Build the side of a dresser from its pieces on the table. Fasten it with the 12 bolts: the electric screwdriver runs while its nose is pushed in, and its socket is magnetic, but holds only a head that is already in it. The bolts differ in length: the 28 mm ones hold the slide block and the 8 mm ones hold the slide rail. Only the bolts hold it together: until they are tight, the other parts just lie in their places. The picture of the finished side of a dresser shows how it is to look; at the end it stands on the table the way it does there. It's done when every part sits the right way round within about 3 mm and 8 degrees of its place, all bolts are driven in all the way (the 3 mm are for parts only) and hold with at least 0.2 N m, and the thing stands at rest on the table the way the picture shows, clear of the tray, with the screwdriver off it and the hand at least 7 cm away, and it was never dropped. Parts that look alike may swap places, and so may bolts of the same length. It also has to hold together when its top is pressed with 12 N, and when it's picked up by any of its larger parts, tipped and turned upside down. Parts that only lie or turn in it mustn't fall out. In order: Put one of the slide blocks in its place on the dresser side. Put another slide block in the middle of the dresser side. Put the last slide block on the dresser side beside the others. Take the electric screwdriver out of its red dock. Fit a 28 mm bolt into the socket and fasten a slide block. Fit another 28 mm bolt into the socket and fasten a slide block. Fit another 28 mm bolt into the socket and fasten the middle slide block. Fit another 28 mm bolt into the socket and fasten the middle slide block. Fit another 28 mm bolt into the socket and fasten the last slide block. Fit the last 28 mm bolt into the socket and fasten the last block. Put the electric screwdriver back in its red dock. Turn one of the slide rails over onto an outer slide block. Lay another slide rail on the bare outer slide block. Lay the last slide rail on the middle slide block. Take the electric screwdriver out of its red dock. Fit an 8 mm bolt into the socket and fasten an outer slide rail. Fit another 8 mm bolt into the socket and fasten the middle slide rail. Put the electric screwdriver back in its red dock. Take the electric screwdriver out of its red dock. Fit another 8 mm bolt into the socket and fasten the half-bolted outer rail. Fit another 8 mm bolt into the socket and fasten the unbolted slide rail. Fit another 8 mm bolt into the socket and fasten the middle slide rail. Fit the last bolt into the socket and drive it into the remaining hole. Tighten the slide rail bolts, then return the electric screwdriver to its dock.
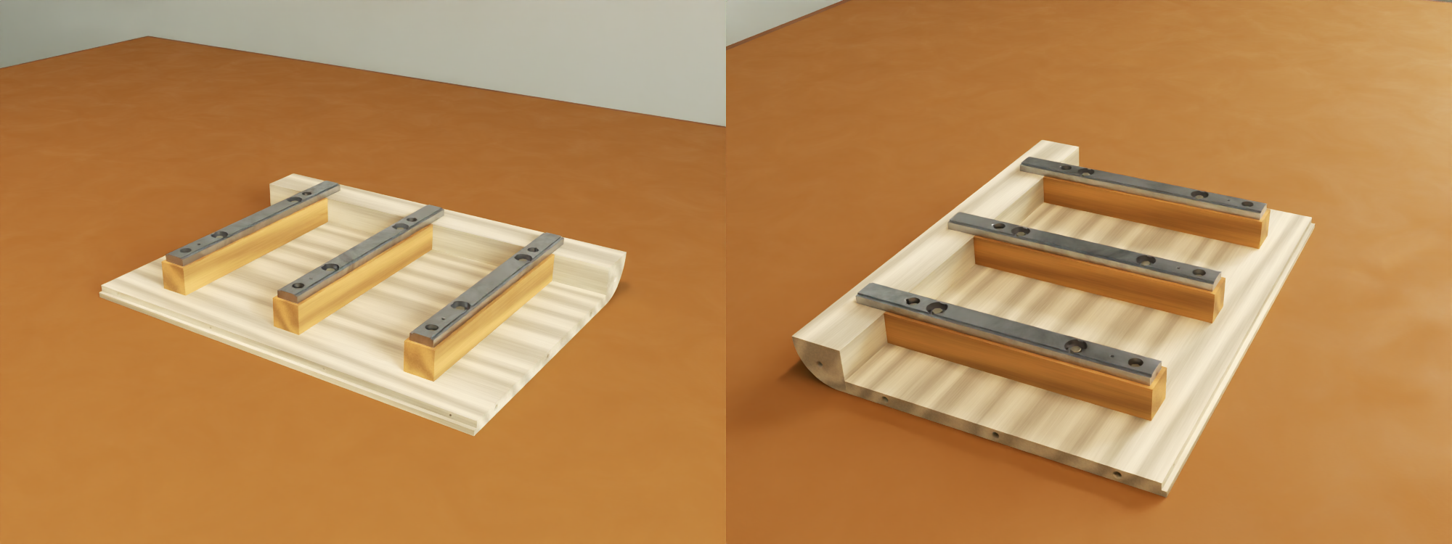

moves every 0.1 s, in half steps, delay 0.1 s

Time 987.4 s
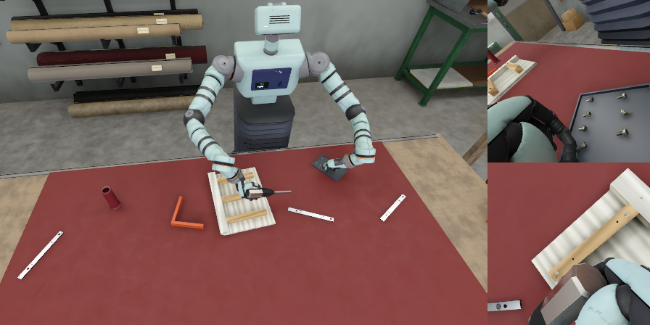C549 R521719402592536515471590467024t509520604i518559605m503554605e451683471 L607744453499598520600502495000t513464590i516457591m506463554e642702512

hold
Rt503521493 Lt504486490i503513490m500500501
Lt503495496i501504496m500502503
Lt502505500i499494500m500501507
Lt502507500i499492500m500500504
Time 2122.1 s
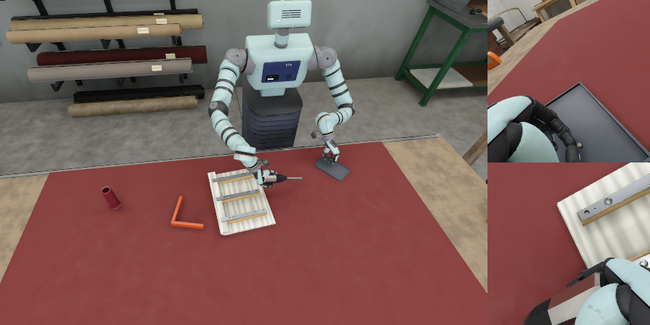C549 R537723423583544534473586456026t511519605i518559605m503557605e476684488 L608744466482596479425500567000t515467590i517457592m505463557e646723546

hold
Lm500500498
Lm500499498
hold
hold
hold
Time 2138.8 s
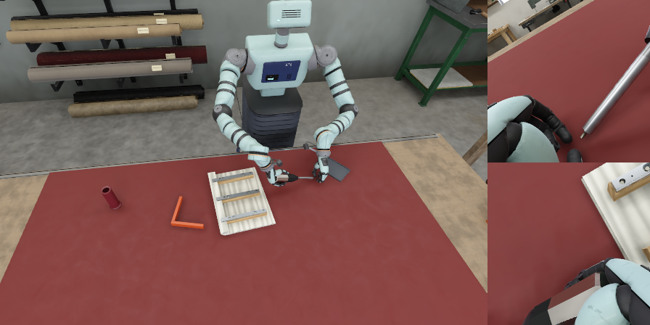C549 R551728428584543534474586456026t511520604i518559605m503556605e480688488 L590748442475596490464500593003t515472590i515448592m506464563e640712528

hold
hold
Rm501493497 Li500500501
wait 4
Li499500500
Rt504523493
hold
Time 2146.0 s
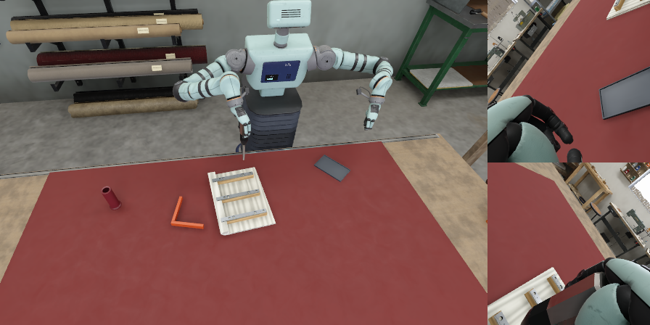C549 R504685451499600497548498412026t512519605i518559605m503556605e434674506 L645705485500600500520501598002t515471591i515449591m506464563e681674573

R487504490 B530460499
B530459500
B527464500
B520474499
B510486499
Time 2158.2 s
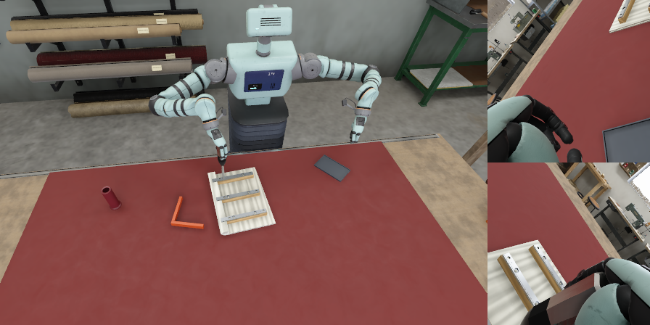C549 R482698433499600497547498412026t512519605i518559605m503556605e411680490 L624705464500600500520500598002t515471591i515449591m506464563e661674552

hold
R499498502
R498498504
R498498504
R498500504
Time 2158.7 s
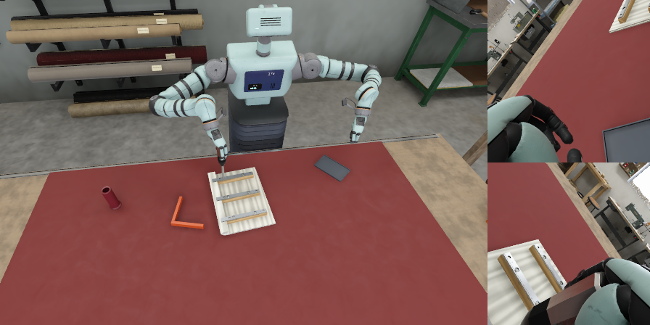C549 R482699433499600497547498412026t512519605i518559605m503556605e410680491 L624704464500600500520500598002t515471591i515449591m506464563e661674552

R499494502
hold
hold
Rt503523493
hold
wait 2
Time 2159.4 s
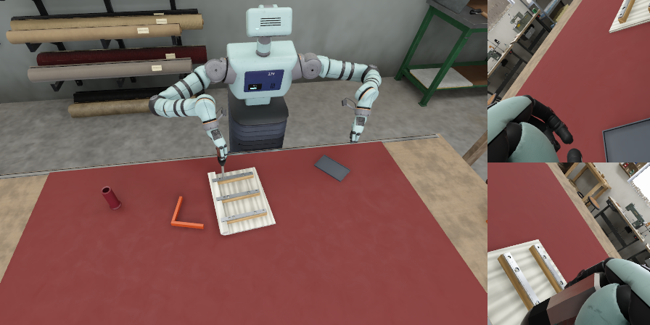C549 R482698433499600497547498412026t512519605i518559605m503556605e410680491 L624705464500600500520500598002t515471591i515449591m506464563e661674552

hold
Rt503522493i499482494
Rt503520494i499483495
R500496504503500499500t503519495i499484495m500494498
R500496504504500495500t502518495m500495498
R500496504505498494500
R500496504507498494500t503517496m501495498
R499496502506500496500i498485495
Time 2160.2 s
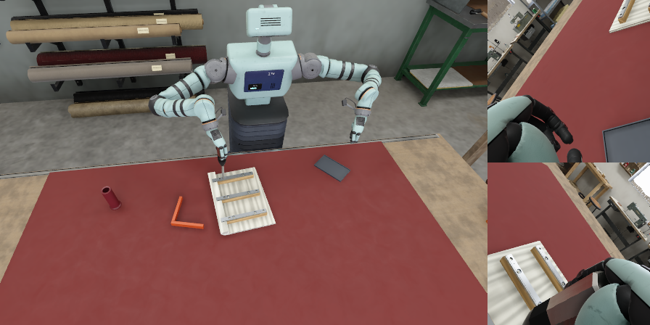C549 R482698434502600500548499412026t511519604i519559605m503556605e410680491 L624705464500600500520500598002t515471591i515449591m506464563e661674552

R499496502504500495500
Rt505516496
R498496504503500499500i499485496
hold
hold
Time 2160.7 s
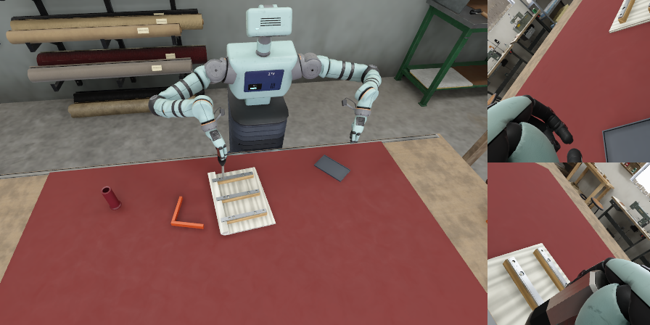C549 R482698434504600502548500412026t511519604i517559605m504556605e410681491 L624705464500600500520500598002t515471591i515449591m506464563e661674552

Rt502516496
hold
Rm500496498
hold
hold
R498502504
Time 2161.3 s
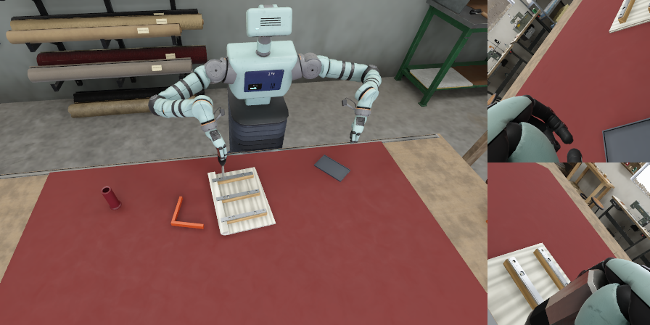C549 R482698434505600502548500412026t512519605i517559605m503556605e410681491 L624705464500600500520500598002t515471591i515449591m506464563e661674552

R498506504m501496499
R501510503t501516496
R499514502
R497514501
R497514501
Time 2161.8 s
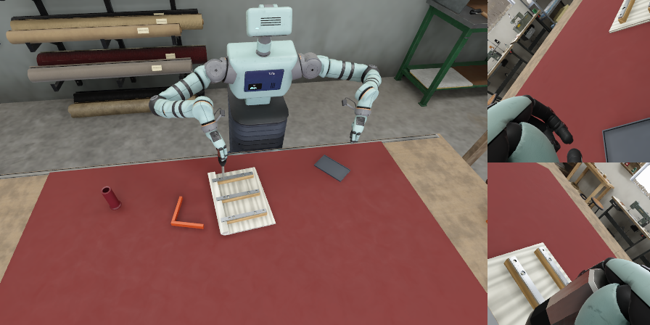C549 R482700434505600502548499412026t512519604i517559605m504556605e410682492 L624704464500600500520500598002t515471591i515449591m506464563e661674552

R499518502
R497518501
R497520503t502517496i500488497
hold
R496520500
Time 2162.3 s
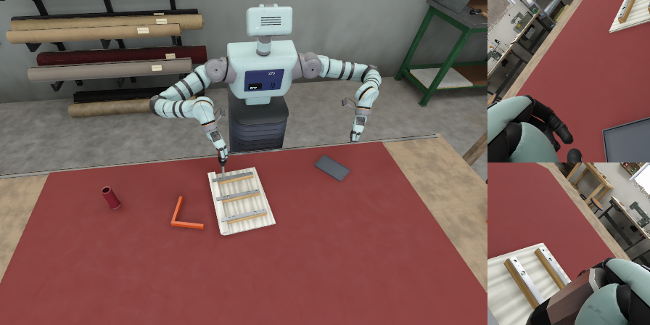C549 R483700434505600502548499412026t512519604i517559605m504556604e410682492 L624705464500600500520500598002t515471591i515449591m506464563e661675552

R496522500
hold
R497520503
hold
hold
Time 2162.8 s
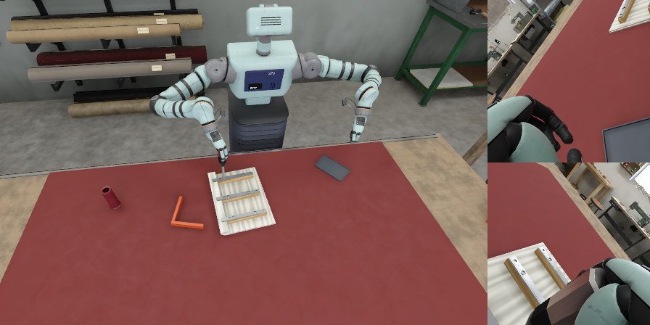C549 R482700434505600502548499412026t512519604i518559605m504556604e410682492 L624705464500600500520500598002t515471591i515449591m506464563e661675552

hold
R497520501
R497522501
hold
hold
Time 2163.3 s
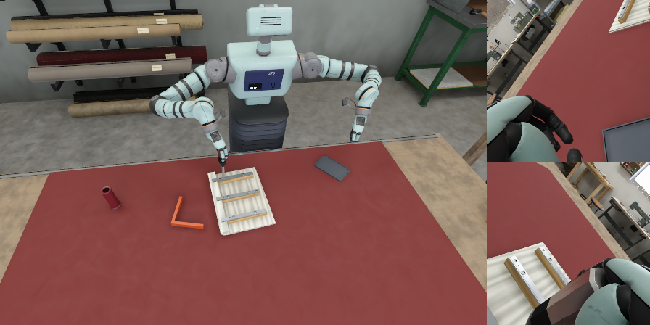C549 R483701434505600502548499412026t512519604i518559605m504556604e410682492 L624704464500600500520500598002t515471591i515449591m506464563e661675552

hold
hold
hold
hold
hold
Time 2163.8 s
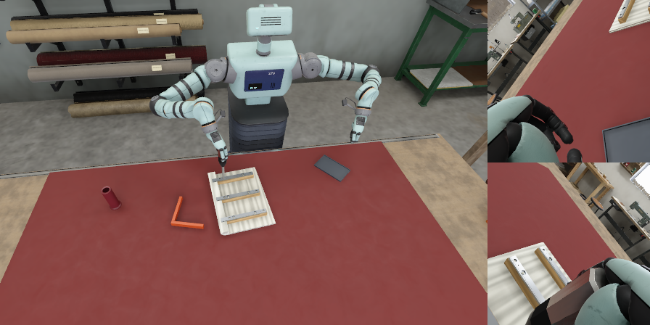C549 R483701434505600502548499412026t512519604i518559605m504556604e410682492 L624705464500600500520500598002t515471591i515449591m506464563e661675552

Rt505517496
hold
Re474410510
Ri499488497
hold
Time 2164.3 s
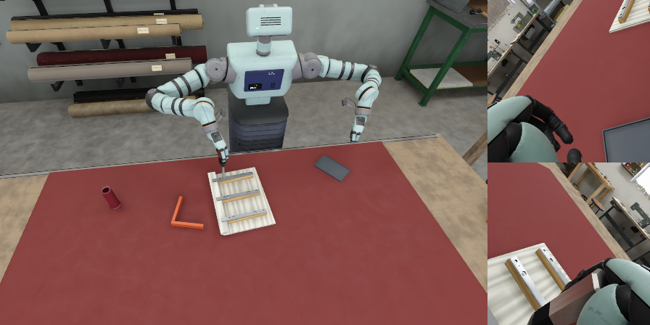C549 R483701434504600501548499412026t507520604i518558605m504558605e408674492 L624704464500600500520500598002t515471591i515449591m506464563e661675552

hold
Rt507520495i499486496m500493498
R495514502t507523493i498484495m500492497
R497510503t508524493
R498502499506500501500i498483495
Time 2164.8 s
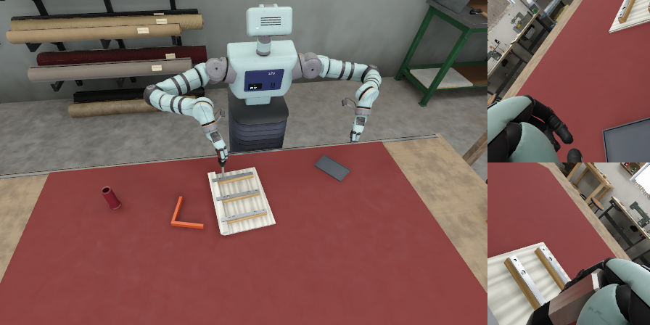C549 R482701434505600502548499412025t507520604i519558605m504557605e407670493 L624705464500600500520500598002t515471591i515449591m506464563e661675552

R500496496507500503500
R506494487513502506500
R513498477520502509500t507523493
R518504471525500513500
R519508467528500515500
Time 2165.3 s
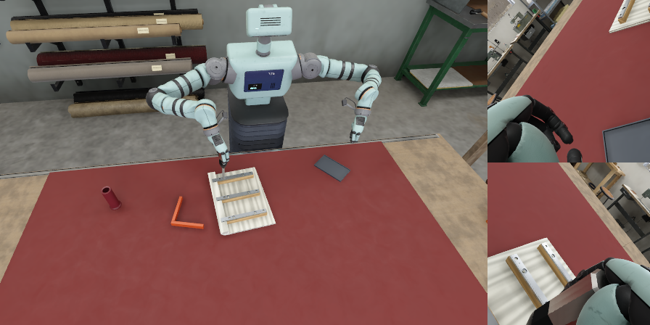C549 R484700430500599513547512413026t507520604i518559606m504558605e412669487 L624704464500600500520500598002t515471591i515449591m506464563e661674552

R521508463528500517500
R521508463528500517500
R521508468527500514500t506523493
R518502471523500513500
R512486479516500509500
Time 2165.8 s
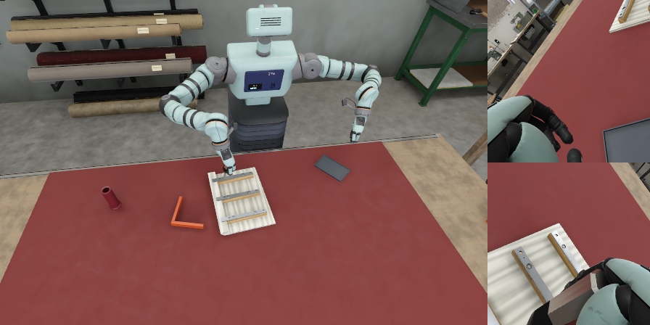C549 R490702420487592537544539419026t507520604i518559606m503558605e429667472 L624704464500600500520500598002t515471591i515449591m506464563e661674552

R508468493508500506500m500491497
R509458509497498503500
R512456523485498500500t505523493
R518466532476498496500
R526478540470498493500t504523493
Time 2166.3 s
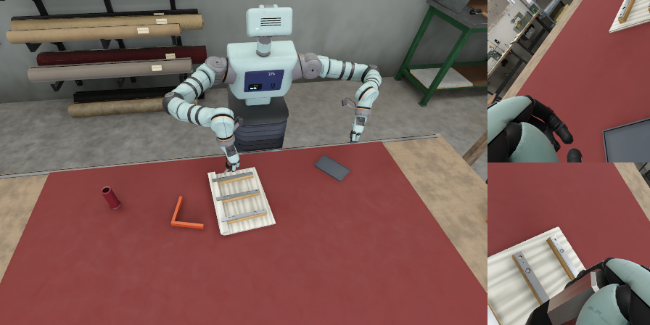C549 R493694421483592535543538419025t508520604i518559606m503557605e434662469 L624704464500600500520500598002t515471591i515449591m506464563e661674552

R530488546469500490500
R532492550469500486500
R532494550470500484500t504523493
R527496547473500486500
R521498536481500489500t503523493e490522507
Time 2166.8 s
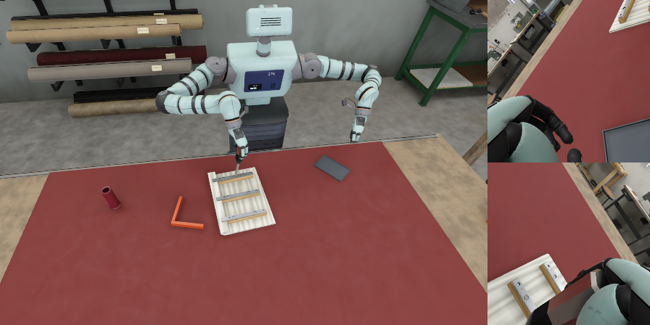C549 R502693432494600505546508412025t508520604i518559606m503557605e426664474 L624704464500600500520500598002t515471591i515449591m506464563e661674552

R513500524488498492500
hold
R500496504
hold
hold
